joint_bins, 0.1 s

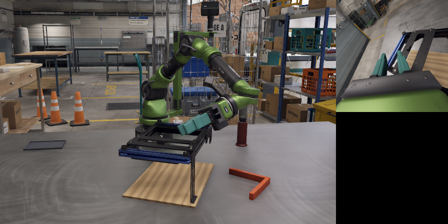R joints 17 47 -5 73 -97 101 -70, 403 -361 196, -43 -84 -34, -78 53 -33, 30. Camera 859 -1052 431, -58 78 -22, 80 60 0

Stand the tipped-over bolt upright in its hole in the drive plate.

129 128 128 127 130 130 138 82
